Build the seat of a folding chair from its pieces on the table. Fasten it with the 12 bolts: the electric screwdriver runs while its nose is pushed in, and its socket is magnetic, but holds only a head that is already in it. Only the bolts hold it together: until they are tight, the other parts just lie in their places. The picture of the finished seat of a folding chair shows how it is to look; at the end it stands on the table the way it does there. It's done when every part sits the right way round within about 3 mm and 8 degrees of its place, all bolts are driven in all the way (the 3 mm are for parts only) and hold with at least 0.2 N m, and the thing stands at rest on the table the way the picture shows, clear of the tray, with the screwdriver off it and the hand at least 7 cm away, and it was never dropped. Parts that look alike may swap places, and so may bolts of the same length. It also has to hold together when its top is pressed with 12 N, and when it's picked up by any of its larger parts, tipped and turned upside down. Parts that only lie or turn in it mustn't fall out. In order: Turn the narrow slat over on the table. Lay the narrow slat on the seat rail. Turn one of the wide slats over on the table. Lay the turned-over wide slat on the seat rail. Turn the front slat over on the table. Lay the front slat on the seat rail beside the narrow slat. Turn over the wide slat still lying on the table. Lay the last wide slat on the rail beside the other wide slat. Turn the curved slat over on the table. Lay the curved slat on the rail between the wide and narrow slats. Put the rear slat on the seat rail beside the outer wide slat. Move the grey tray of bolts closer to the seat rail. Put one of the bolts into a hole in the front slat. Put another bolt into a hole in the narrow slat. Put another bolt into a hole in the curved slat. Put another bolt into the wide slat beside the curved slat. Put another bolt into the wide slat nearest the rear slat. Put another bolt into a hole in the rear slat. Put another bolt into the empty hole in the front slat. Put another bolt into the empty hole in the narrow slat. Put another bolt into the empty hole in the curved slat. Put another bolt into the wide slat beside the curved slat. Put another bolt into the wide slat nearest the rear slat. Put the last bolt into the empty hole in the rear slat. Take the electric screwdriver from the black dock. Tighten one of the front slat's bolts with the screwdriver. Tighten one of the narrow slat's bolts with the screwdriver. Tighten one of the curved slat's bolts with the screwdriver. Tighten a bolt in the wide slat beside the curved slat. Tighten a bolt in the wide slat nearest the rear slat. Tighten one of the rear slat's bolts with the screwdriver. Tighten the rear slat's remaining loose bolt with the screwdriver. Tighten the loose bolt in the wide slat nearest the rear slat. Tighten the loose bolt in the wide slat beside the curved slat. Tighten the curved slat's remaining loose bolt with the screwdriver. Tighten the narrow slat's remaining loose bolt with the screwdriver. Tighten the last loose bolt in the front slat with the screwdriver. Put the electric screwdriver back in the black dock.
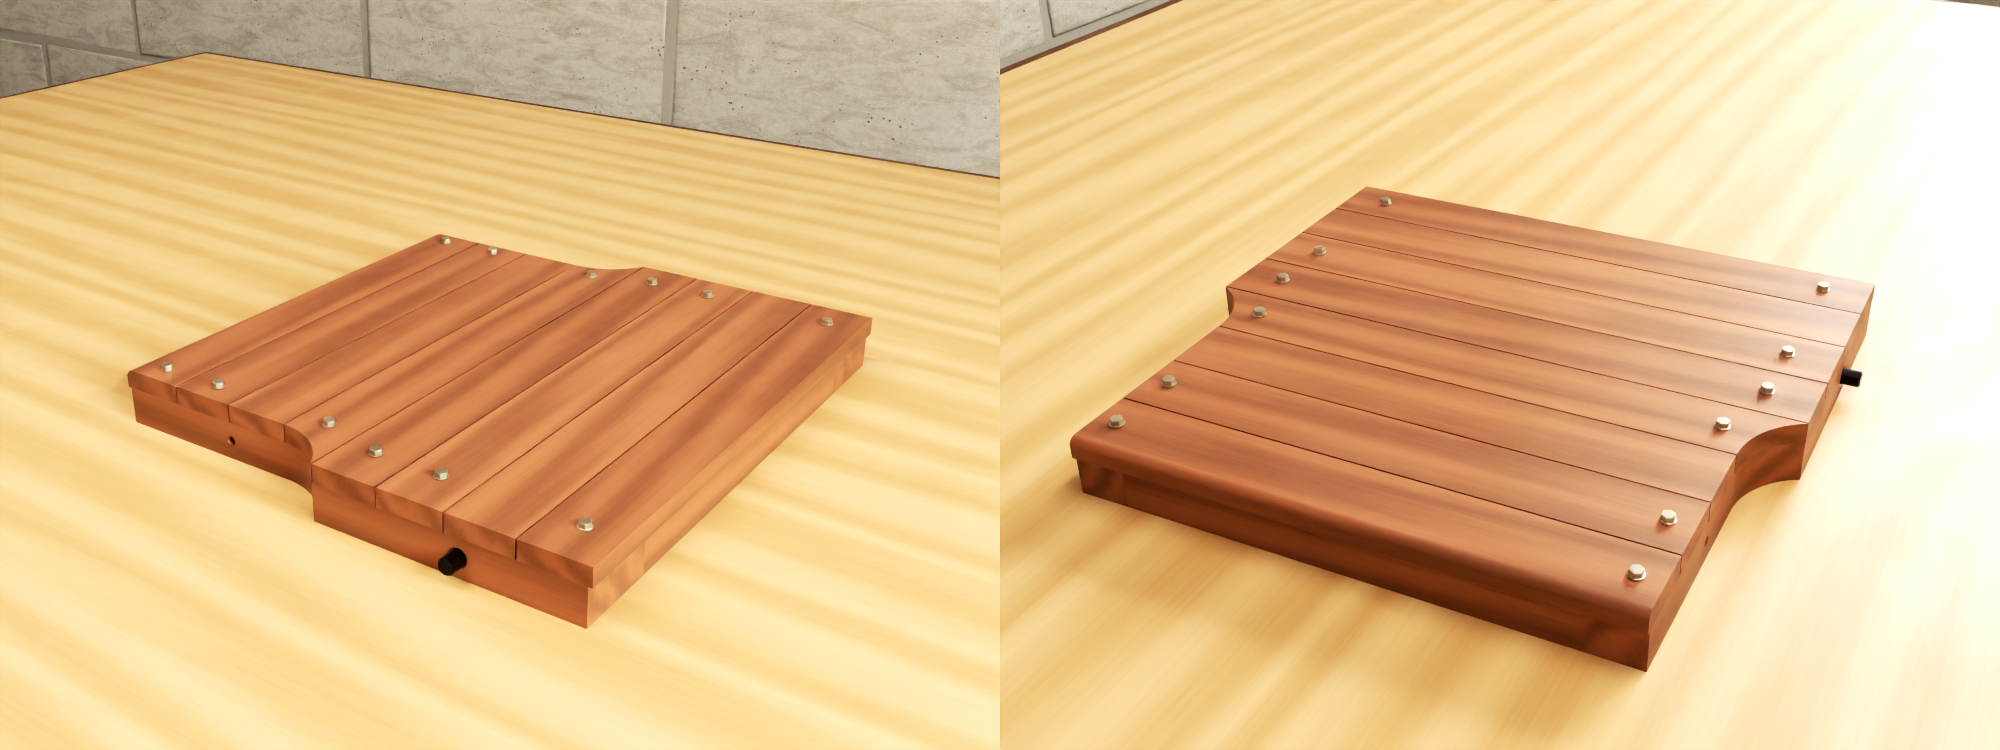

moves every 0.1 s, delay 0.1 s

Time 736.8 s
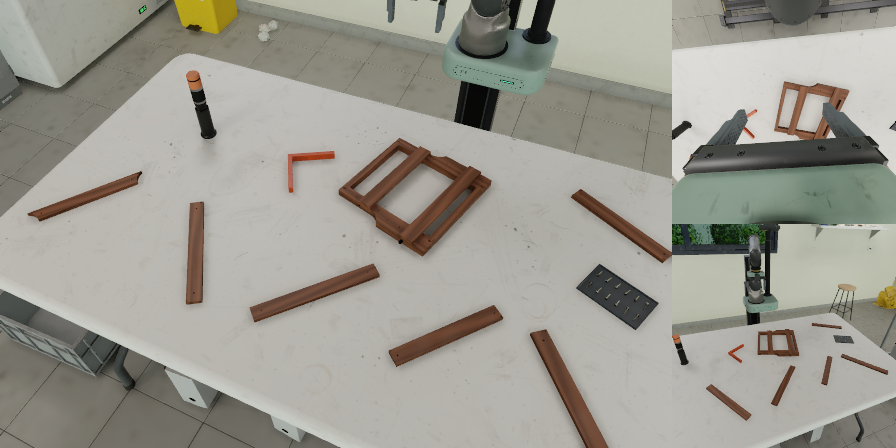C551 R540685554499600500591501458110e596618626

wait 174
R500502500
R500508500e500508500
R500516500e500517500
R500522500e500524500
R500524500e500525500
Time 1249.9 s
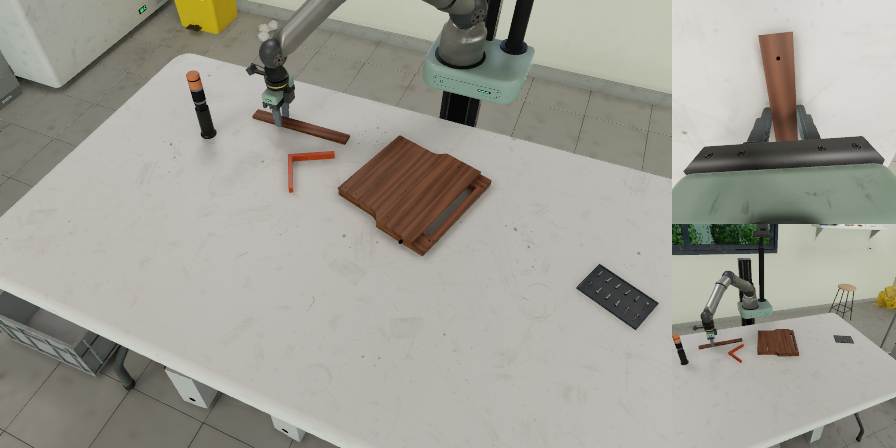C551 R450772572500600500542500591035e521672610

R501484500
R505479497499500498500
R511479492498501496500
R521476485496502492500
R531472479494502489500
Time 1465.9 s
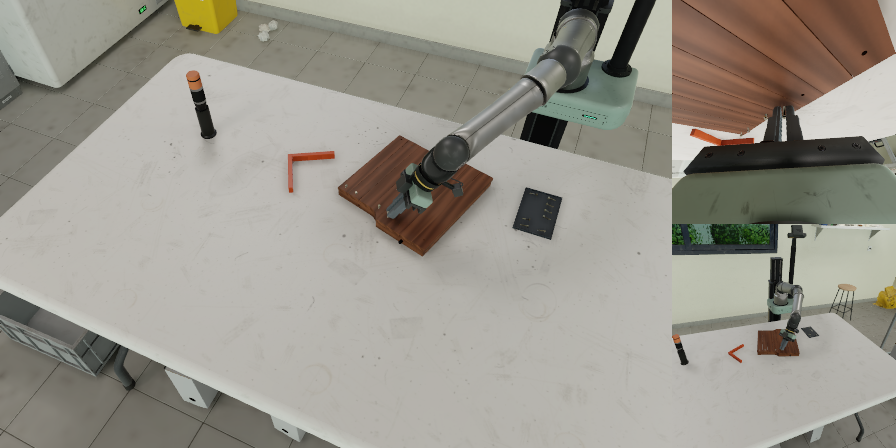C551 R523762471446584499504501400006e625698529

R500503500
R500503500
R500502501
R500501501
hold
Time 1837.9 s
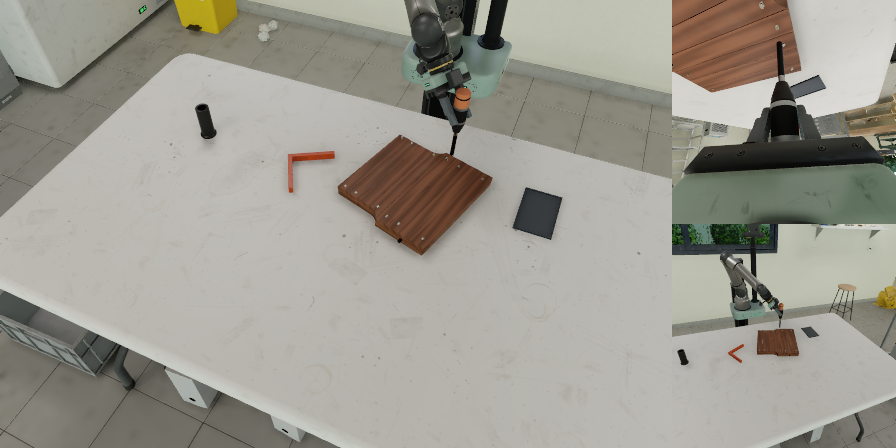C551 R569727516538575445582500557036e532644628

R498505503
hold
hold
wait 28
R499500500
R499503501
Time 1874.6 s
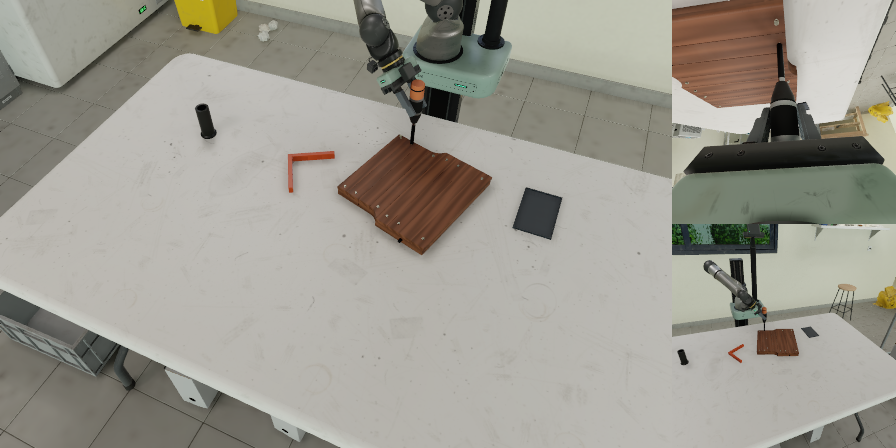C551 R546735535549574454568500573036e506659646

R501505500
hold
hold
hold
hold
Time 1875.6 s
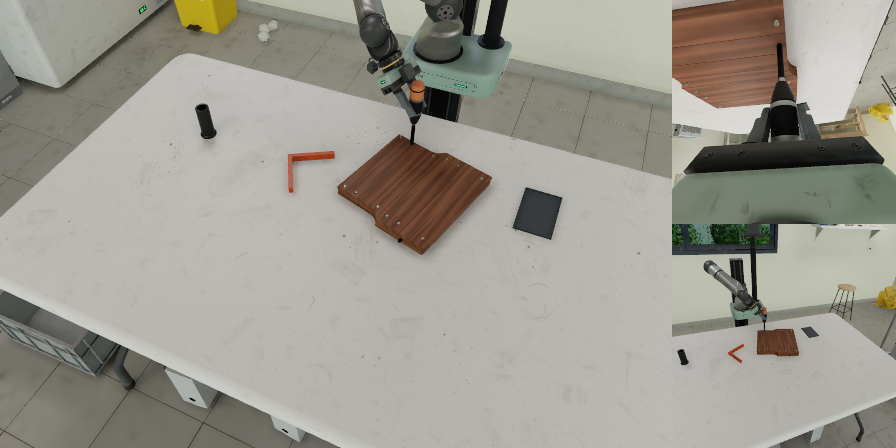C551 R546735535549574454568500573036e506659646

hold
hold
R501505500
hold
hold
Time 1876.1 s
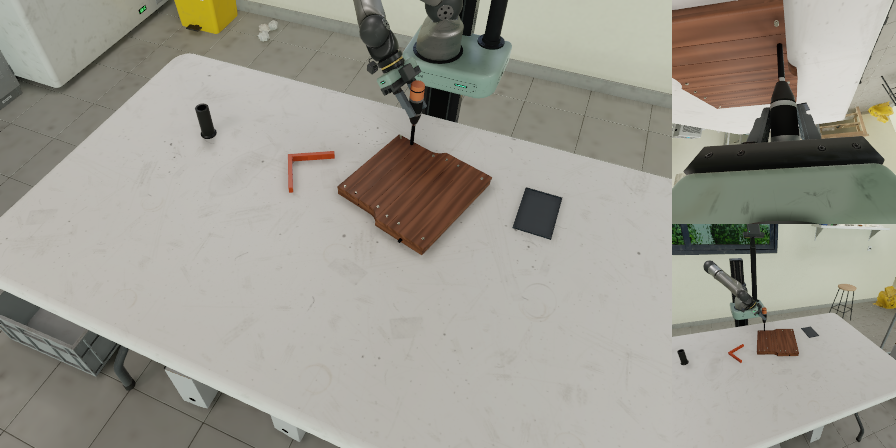C551 R546735535549574454568500573036e506659646

hold
hold
R500505500
hold
hold
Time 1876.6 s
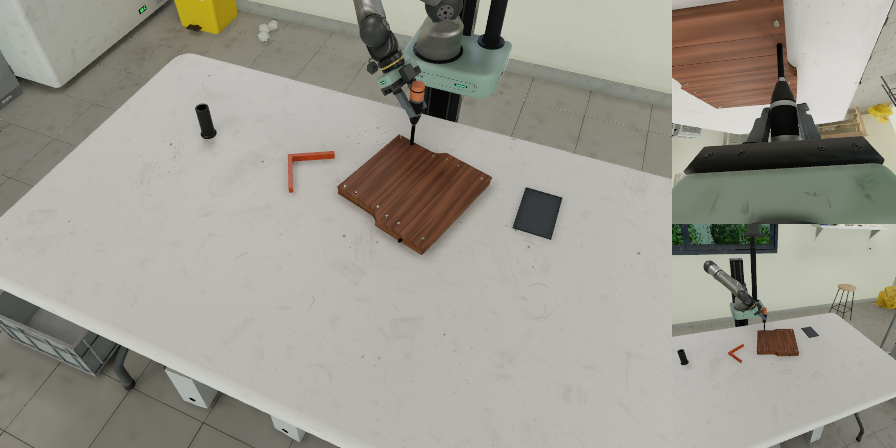C551 R546735535549574454568501574036e506660646

hold
hold
hold
hold
hold
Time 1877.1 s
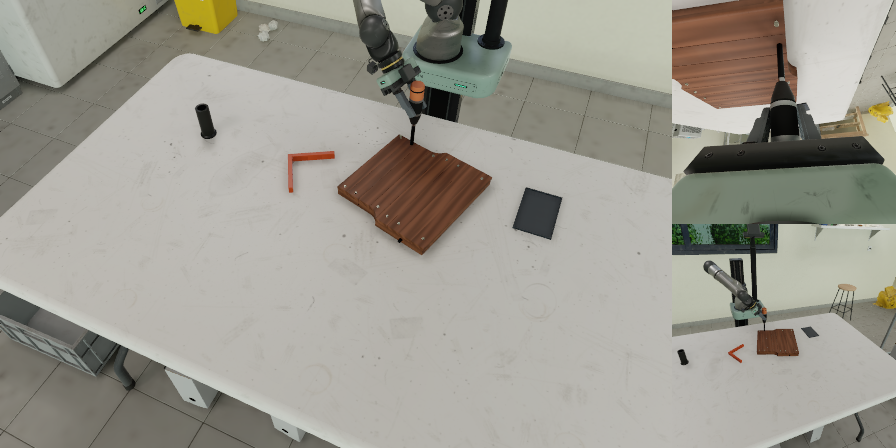C551 R546735535549574454568500573036e506660646

hold
hold
hold
Re503498498
hold
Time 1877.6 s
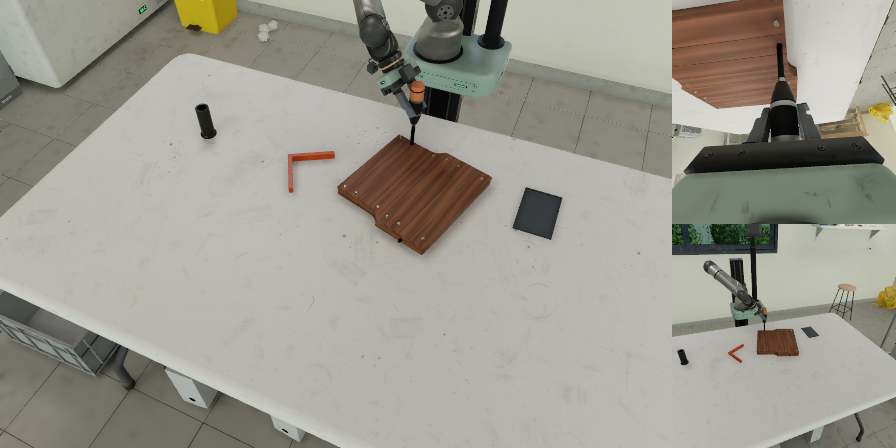C551 R546735535549574454568500573036e506660646

hold
hold
hold
hold
hold
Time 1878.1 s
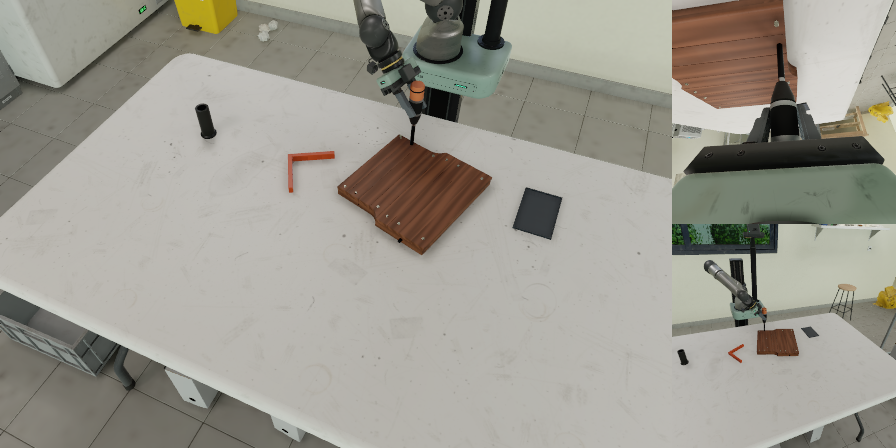C551 R546735535549574454568500573036e507659646

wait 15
R501504500
R500494501
R500481502
R500480502
R500485500
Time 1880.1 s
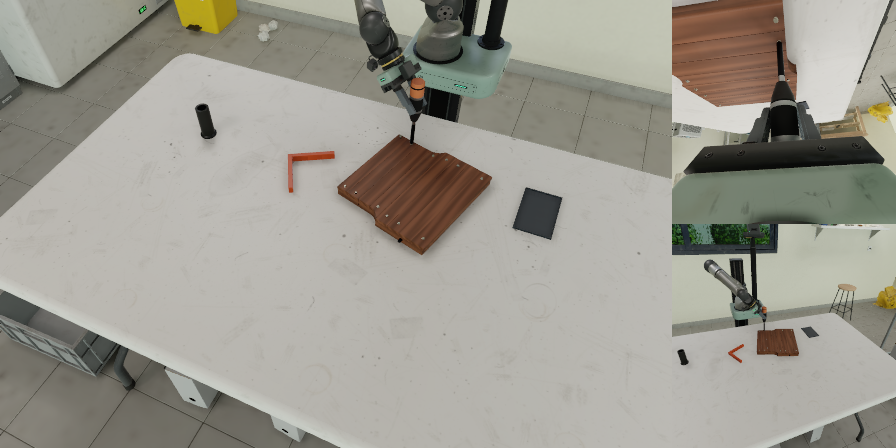C551 R546732535549574454568500573036e508658647

R496493502
R491496507
R487496512
R485496514
R489499511
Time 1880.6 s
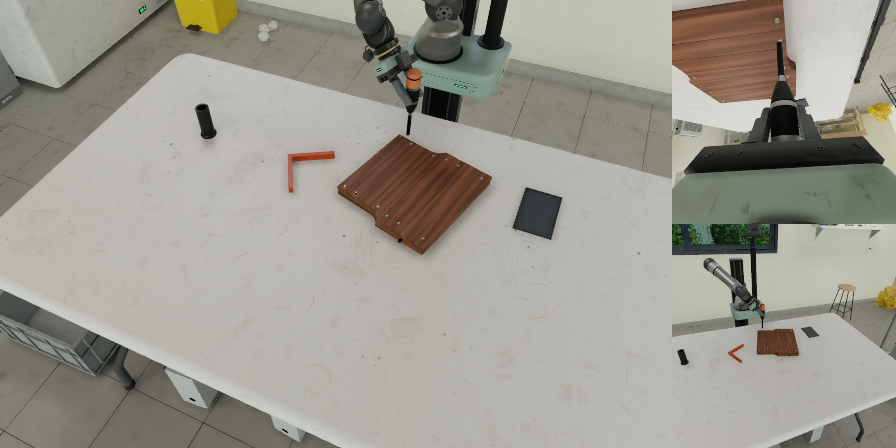C551 R542727538548575454568500573036e509656651

R494504505
R498504502
hold
hold
hold
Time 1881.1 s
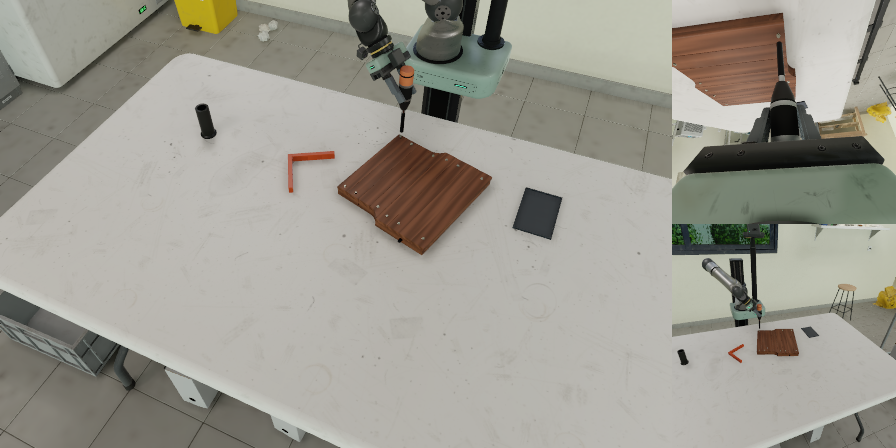C551 R539728541549575454568500573036e508657654

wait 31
R500502500
R499506501
R498507502
R498505502
R499503501
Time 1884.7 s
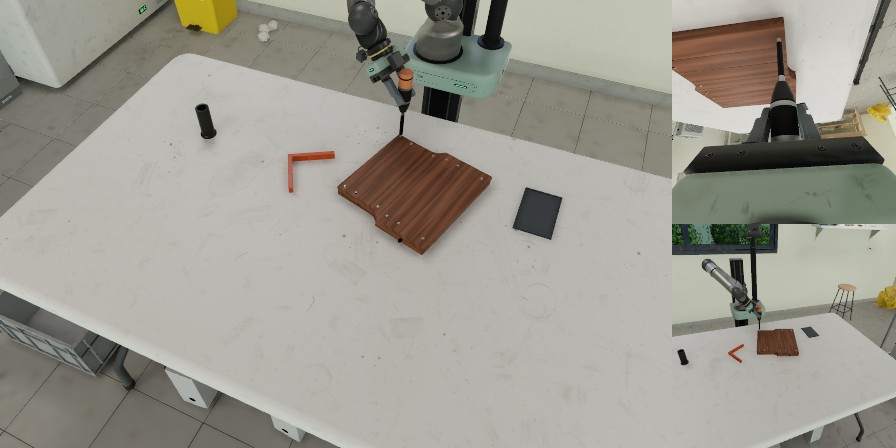C551 R539730541549574454568500573036e507658654

R500502501
R500502500
R500502499
R501502499
R501503500
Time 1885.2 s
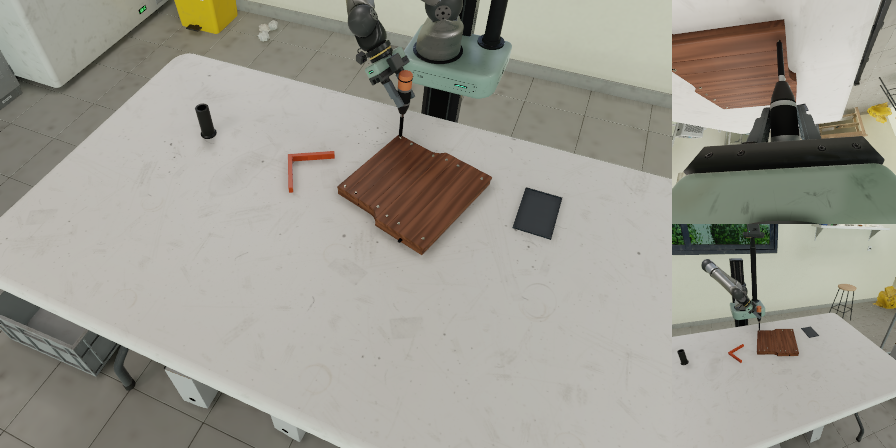C551 R538732541549574454568501573036e507659654

R500504501
R500505501
hold
hold
hold
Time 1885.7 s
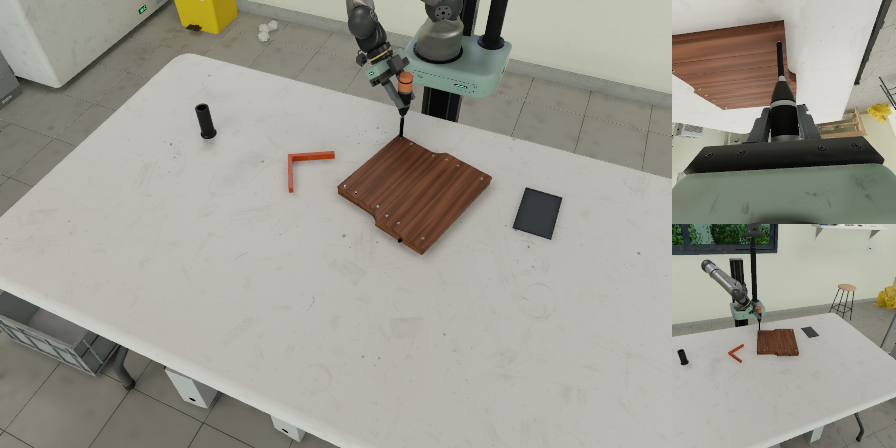C551 R539733541549574454568500573036e506660654

hold
hold
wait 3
R500503500
hold
R500504501
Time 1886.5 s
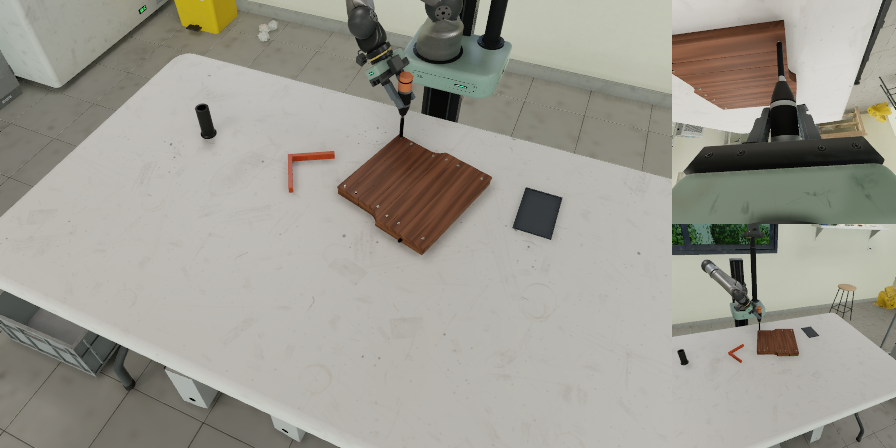C551 R539733541549574454568501573036e506660654

hold
R500504500
hold
hold
R500504500
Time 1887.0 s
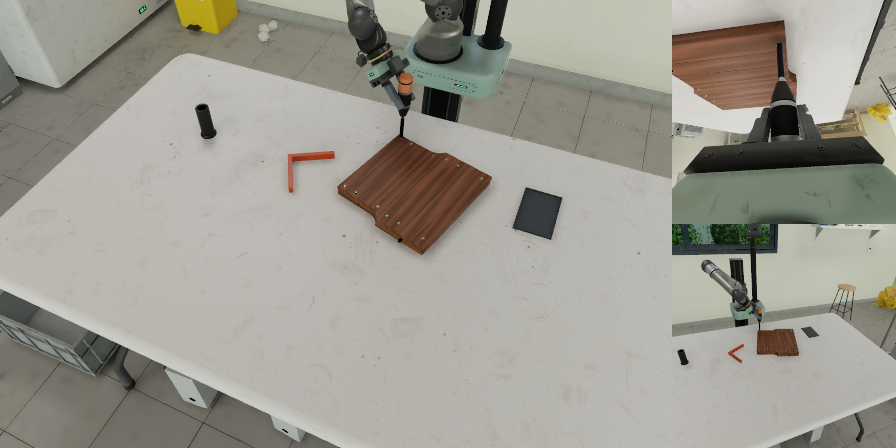C551 R539734541549574454568501573036e506660653

R501504500
R501504500
hold
hold
hold
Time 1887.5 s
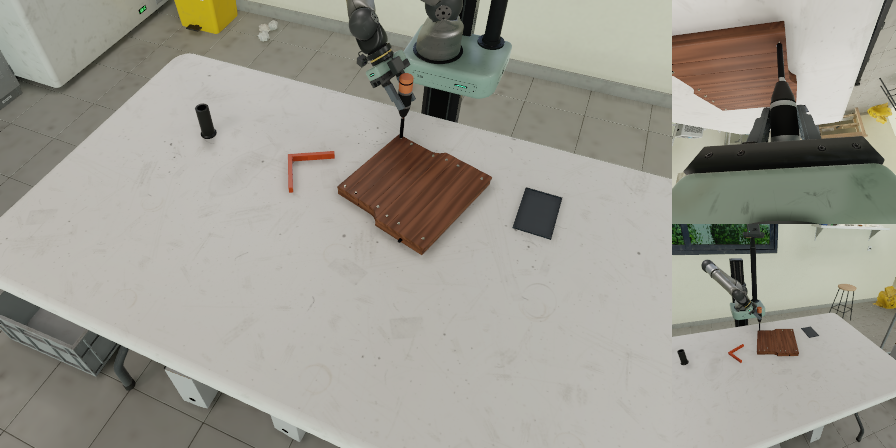C551 R539734541548574454568501573036e506660653

hold
hold
hold
hold
hold
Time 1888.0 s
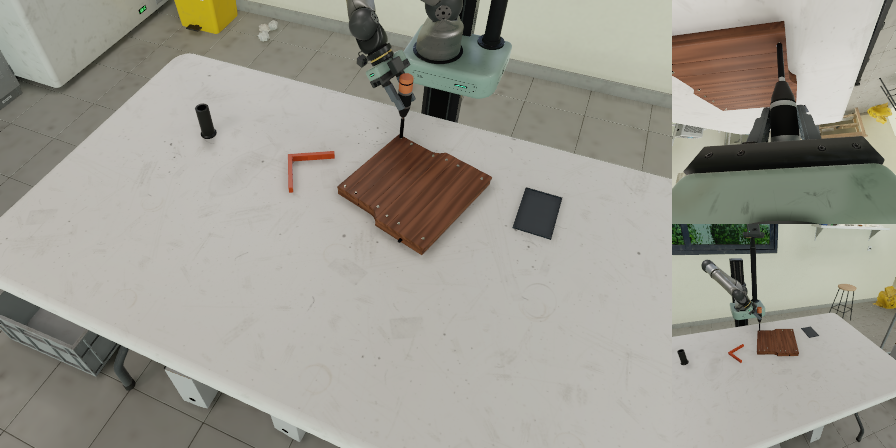C551 R539734541548574454568501573036e506660653

hold
hold
hold
R500504500
hold
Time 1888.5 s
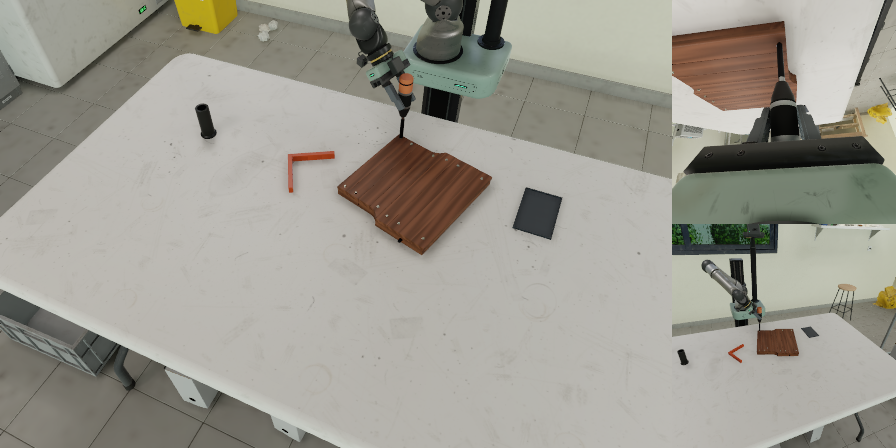C551 R539734541548574454568501573036e506660653

R500504500
hold
R501504500
R501504500
R501505500
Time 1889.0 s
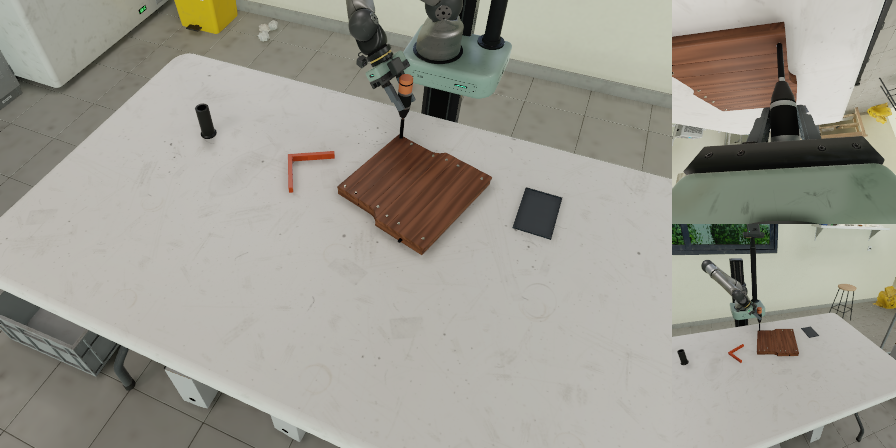C551 R539735541549574454568501573036e506660653

hold
hold
hold
hold
hold
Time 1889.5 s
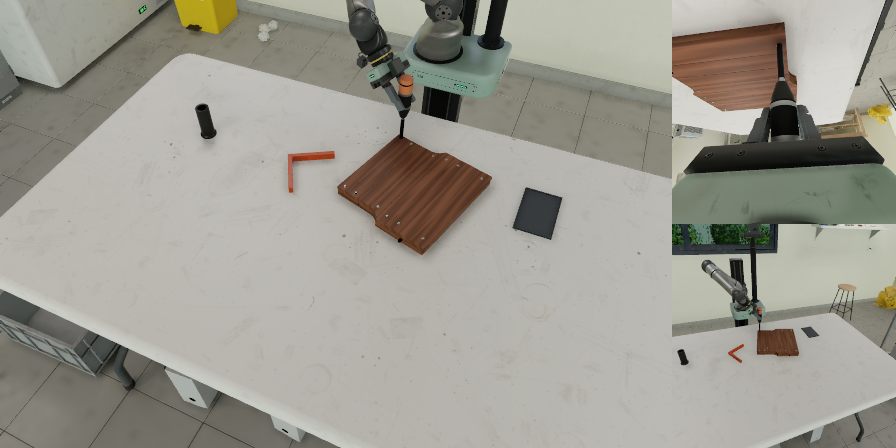C551 R539735541548575454568501573036e506660653

hold
R500504500
hold
hold
R501504500
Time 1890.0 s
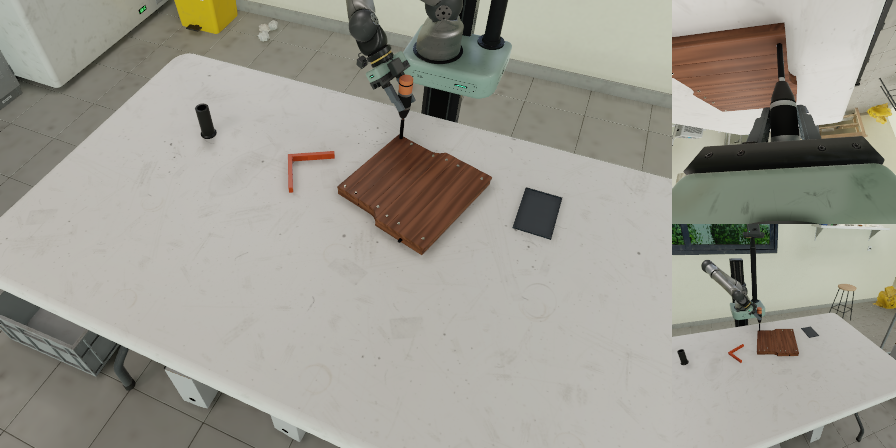C551 R539735541549574454568501573036e506660653

hold
R501505500
hold
R500504500
hold
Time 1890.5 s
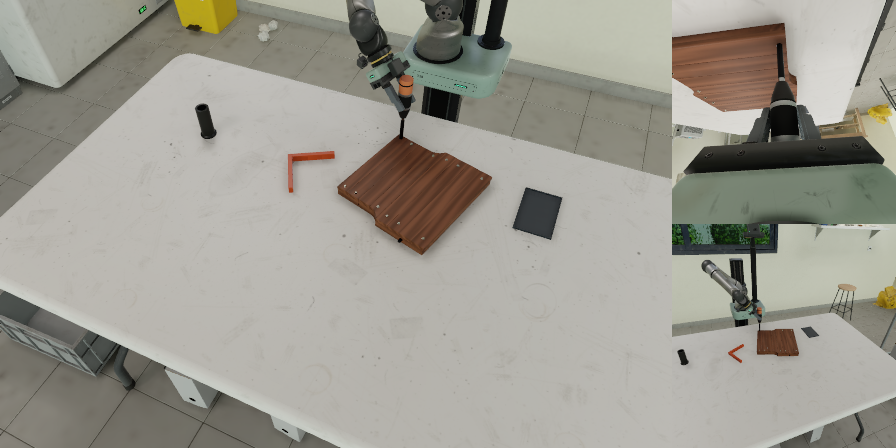C551 R539735541548575454568501573036e506660653

hold
R501504500
hold
hold
hold
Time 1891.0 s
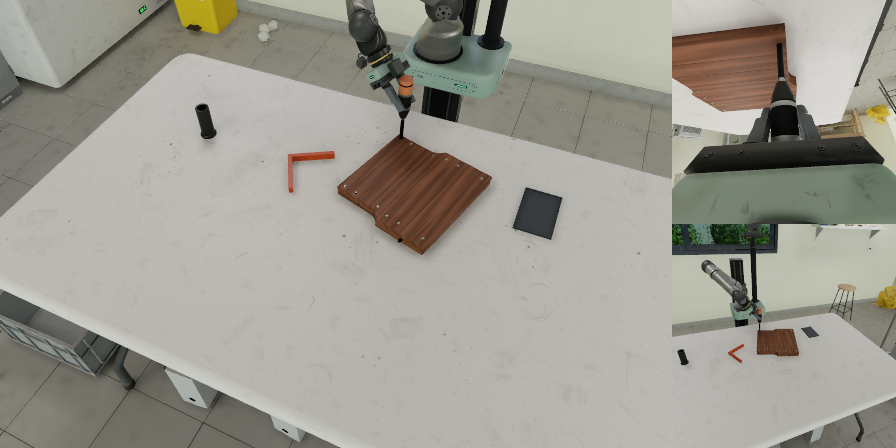C551 R539735541549574454568501573036e505660653

hold
R500505500
hold
hold
hold
hold
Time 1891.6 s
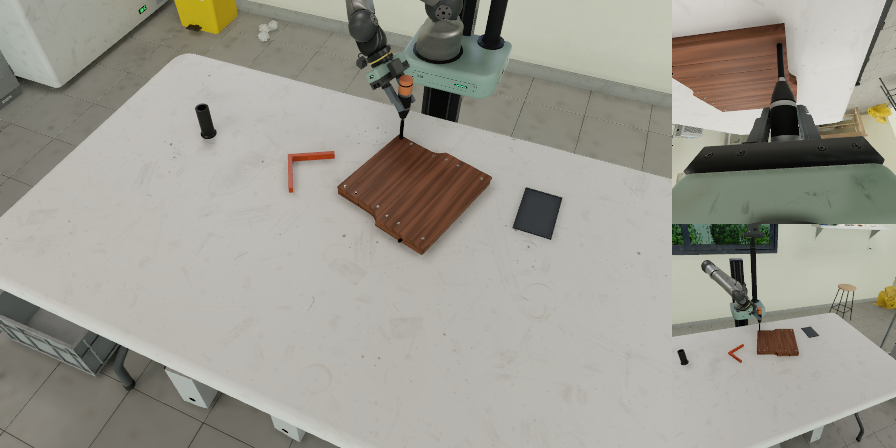C551 R539735541549574454568501573036e505660653

hold
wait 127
R501504500
R501495500
R501483500
R501481500
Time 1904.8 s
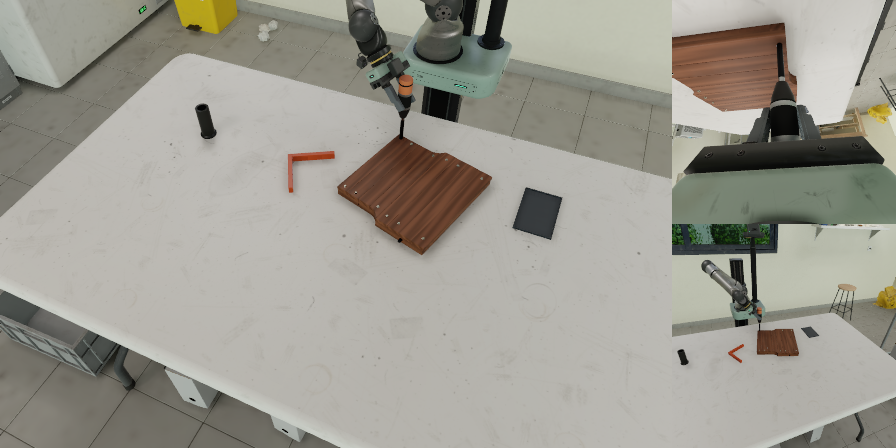C551 R539734541549574454568501573036e506660653

R500485500
R492492501500503500500
R481495502499507500500
R467494503499511500500
R455493504500515499500
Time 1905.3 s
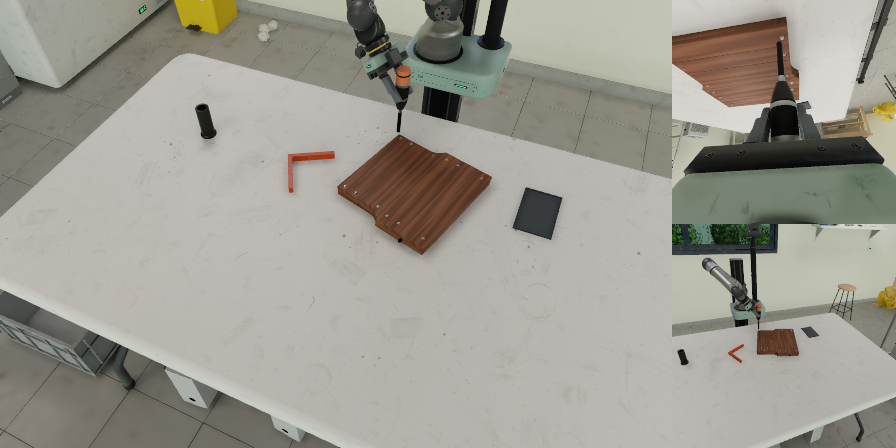C551 R535728542546575452572501570036e509657656

R449493505500517500500
R448493505500518500500
R449493506500519500500
R447493507500519500500
R447493508500518500500
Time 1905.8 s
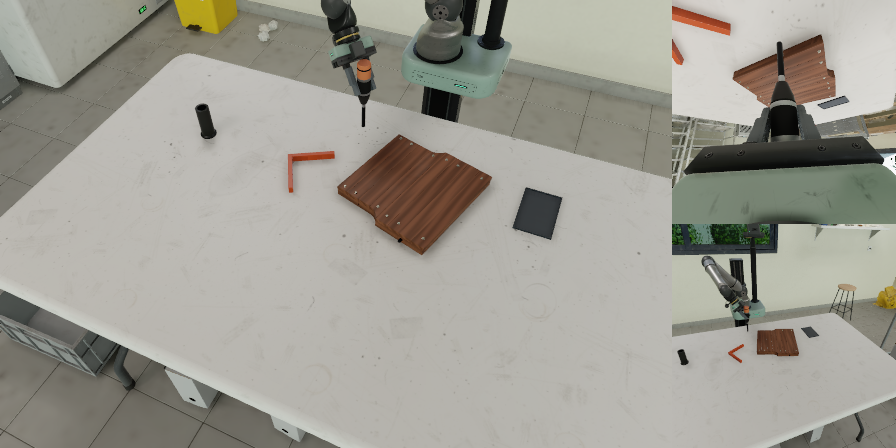C551 R508724544529574440590500543036e512654663

R446493507500518500500
R448494506500519501500
R449495505500519501500
R449494506500518500500
R448494507500518500500
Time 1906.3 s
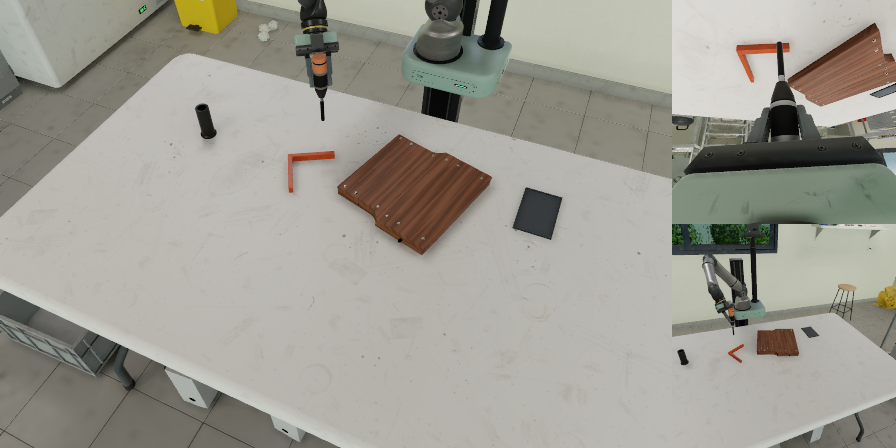C551 R479721547506574433600500509036e515652663

R448493507500518501500
R448491507500519501500
R447492508500519500500
R448494508500518500500
R448493508500518501500
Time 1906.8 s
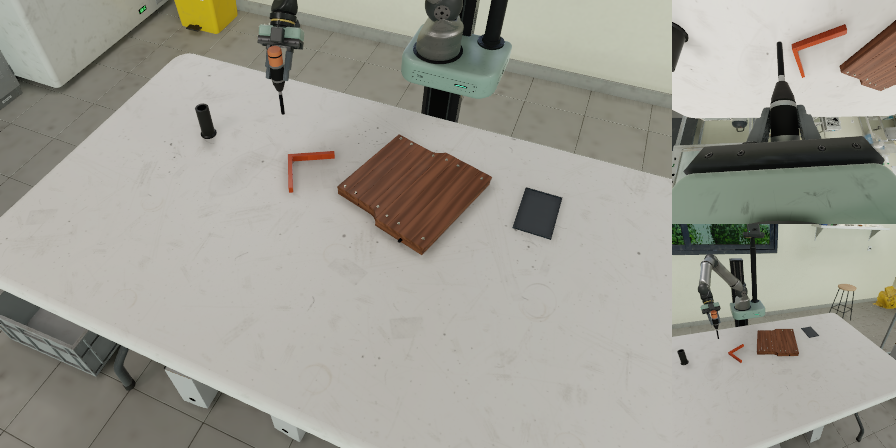C551 R449718551483575436597500475036e515651656

R448491508500519501500
R448491508500519501500
R449493508500518500500
R449494508500518500500
R448494509500519501500
